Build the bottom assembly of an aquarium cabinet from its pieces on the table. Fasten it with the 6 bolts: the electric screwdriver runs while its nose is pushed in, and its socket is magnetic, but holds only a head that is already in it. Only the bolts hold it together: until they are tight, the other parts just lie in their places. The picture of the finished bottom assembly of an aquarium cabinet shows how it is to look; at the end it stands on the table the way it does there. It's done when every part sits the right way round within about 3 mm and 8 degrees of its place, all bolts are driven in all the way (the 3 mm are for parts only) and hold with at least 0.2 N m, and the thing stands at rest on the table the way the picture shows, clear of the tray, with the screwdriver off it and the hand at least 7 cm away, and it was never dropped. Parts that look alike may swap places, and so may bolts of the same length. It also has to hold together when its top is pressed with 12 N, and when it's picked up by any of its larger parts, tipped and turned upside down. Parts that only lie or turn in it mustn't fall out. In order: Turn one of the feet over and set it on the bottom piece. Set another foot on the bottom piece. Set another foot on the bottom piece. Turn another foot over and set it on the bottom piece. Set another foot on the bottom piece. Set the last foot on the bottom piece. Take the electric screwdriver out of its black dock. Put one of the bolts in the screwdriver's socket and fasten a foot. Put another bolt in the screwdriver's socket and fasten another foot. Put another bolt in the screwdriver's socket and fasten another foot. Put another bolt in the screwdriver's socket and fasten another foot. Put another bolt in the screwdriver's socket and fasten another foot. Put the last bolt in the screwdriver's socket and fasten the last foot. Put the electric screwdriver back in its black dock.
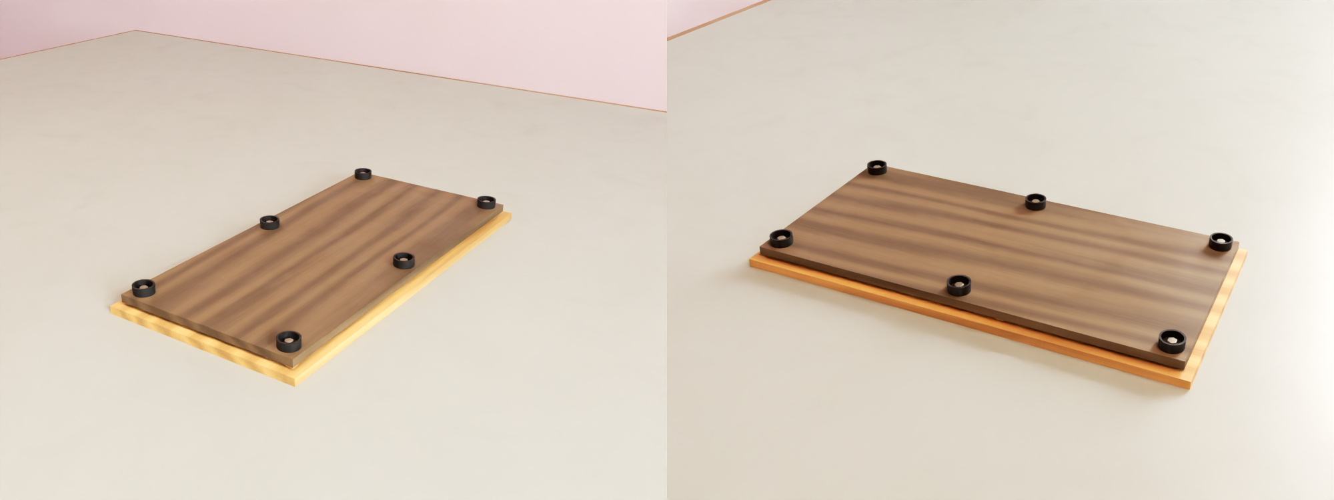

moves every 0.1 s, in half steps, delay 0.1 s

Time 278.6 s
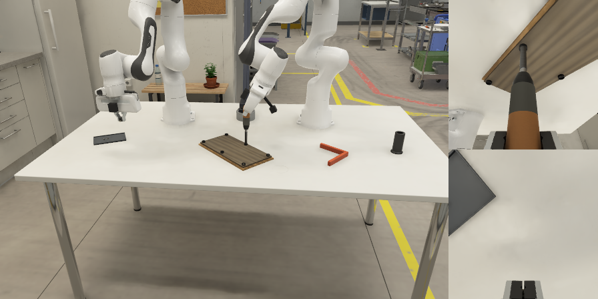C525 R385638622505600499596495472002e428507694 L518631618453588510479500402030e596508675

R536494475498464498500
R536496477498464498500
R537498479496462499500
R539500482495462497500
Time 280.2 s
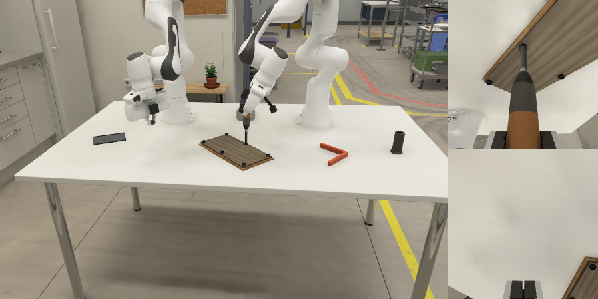C525 R420640614512599498566493575002e434507693 L518631618453588510478500402030e596508675

R542518517495464497500
R544518518496464499500
R550520519496462499500
R566522516496464499500
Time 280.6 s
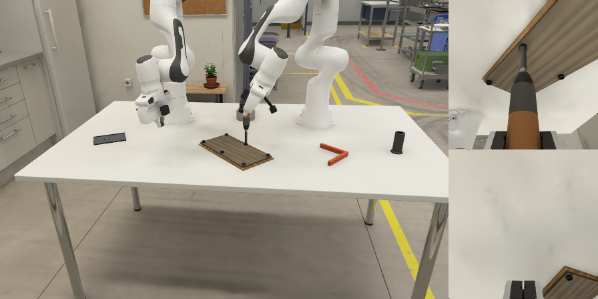C525 R430644617514599498540496592002e436507693 L518631618453588510478500402030e596508675

R582526515496466499500
R595524509496470499500
R602522503498478498500
R609518494498488498500
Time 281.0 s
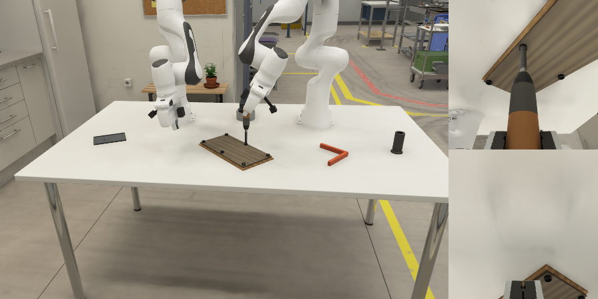C525 R445648620515599499519498598002e436508689 L518631618453588510478500402030e596508675

R610518490
R609516486500498498500
R609514484
R609514484
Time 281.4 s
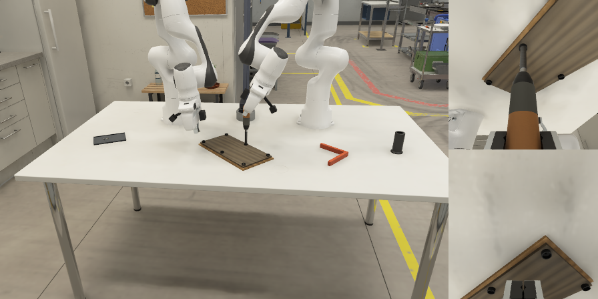C525 R468652618514599499514499599002e436511680 L518631618453588510478500402030e596508675

R605518485
R583532487
R557546491
R529546495
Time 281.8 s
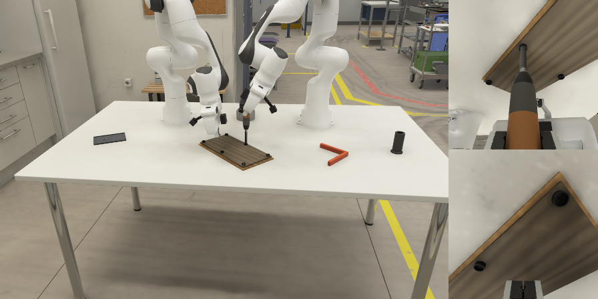C525 R490656615515599499513499599002e442516669 L518631618453588510478500402030e596508675

R510534498
R500518498
R498506498
hold
